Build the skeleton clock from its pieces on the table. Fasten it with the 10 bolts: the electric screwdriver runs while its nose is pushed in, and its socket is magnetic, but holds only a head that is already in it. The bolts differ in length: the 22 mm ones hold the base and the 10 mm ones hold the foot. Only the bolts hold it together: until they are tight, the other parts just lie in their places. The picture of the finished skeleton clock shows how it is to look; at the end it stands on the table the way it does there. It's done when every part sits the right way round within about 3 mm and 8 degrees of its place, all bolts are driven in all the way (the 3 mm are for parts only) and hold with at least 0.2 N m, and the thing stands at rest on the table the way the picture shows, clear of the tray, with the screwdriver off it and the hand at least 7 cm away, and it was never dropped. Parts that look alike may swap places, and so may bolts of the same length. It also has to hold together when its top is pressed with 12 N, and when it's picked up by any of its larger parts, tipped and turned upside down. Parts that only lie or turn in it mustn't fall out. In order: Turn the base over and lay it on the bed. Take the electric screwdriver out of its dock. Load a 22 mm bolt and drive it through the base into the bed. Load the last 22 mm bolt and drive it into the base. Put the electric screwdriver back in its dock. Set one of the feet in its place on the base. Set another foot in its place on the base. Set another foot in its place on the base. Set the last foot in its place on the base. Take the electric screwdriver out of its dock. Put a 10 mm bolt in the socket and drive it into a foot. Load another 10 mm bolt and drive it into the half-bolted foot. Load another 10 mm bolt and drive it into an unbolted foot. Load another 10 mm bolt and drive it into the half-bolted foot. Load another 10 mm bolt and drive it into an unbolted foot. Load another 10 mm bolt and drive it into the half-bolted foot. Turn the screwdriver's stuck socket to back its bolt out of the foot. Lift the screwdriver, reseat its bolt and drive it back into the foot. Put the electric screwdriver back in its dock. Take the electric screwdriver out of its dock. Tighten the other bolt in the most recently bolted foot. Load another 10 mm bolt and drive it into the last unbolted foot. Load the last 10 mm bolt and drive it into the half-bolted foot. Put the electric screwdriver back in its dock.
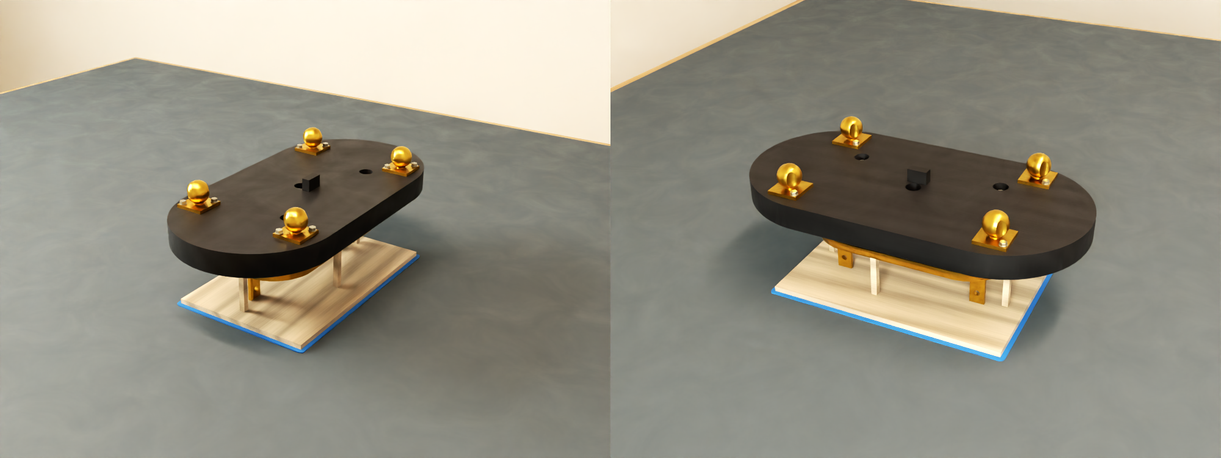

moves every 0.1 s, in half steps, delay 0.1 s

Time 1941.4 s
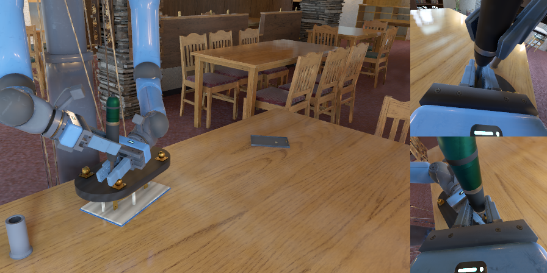C523 R451588453574553541545506411030e375569501 L444606446457528414410491542020e454573573

hold
hold
hold
hold
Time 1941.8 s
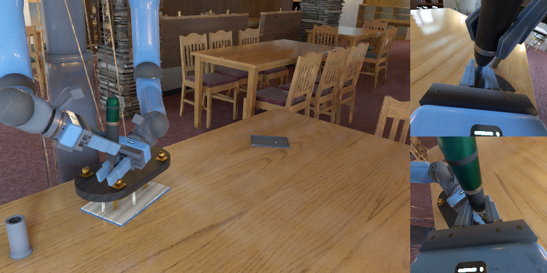C523 R451588453574553541545505411030e375569501 L444606446457528414410491542020e454573573

hold
hold
hold
hold
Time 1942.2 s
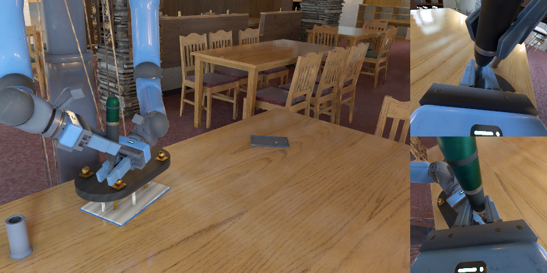C523 R451588453574553541545505411030e375569501 L444606446457528414410491542020e454573573

hold
hold
hold
hold
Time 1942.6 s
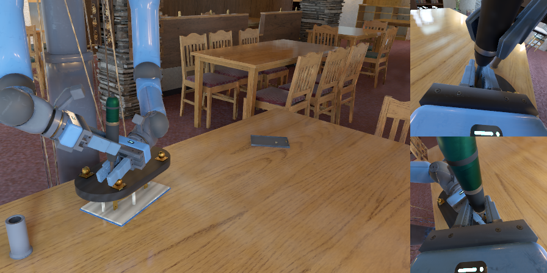C523 R451588453574553541545506411030e375569501 L444606446457528414410491542020e454573573

hold
L498500500500510500500
R502498500 L496500501498524500500
R502498500502500498500 L494500503498530500500
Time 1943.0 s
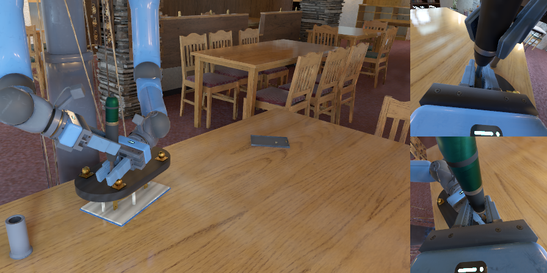C523 R450588453574553541545505411030e375569501 L444606446452528417412491547020e454572572

R500498502 L493500505498532500500
R500496500500500498500 L493500507498534500500
R500498500 L493498507498532500500
R500496498 L493498507498532500500
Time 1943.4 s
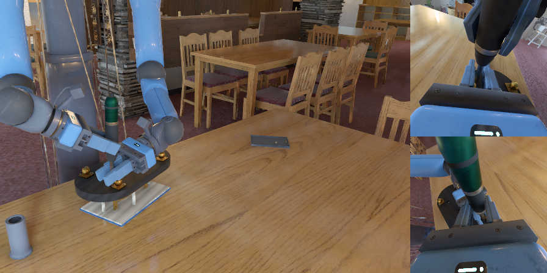C523 R450588453574553541545505411030e375569501 L442606447434526430426492567020e458570563

R500496498500500500500 L493498507498532500500
L495498507498532502500
R500496500500500498500 L495498507498532500500
R498496500 L495498507498532500500
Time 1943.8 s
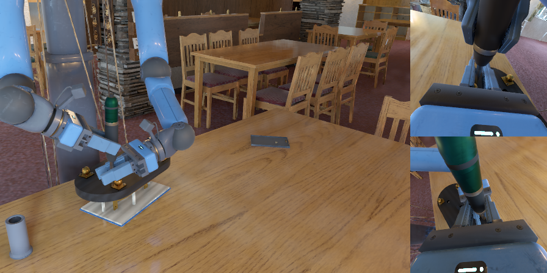C523 R450588453573554541545506411030e375569501 L441606449419524447444493583020e463565552

L495500507498532500500
L497498505500522500500
L498498502
hold
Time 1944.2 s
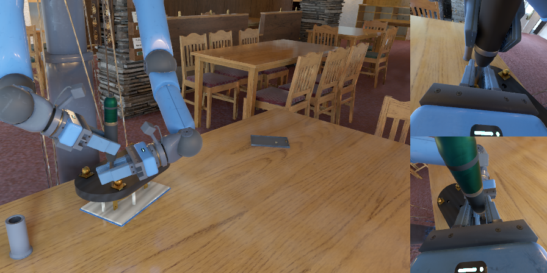C523 R450587453573554541545506411029e375569501 L440606450410523463461494592020e469557539

L498500502500500500480
hold
R500498500
hold
